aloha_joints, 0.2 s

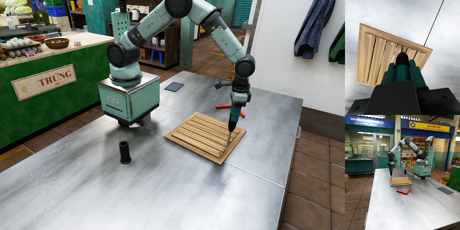R joints -4 46 7 88 -7 46 -13, 541 52 183, 0 0 -100, 44 -90 0, 32. Camera 711 -725 649, -45 72 -53, 84 54 2
[-0.072, 0.810, 0.119, 1.540, -0.119, 0.799, -0.219, 0.34]

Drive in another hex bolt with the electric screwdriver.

[-0.074, 0.819, 0.117, 1.541, -0.120, 0.790, -0.217, 0.23]
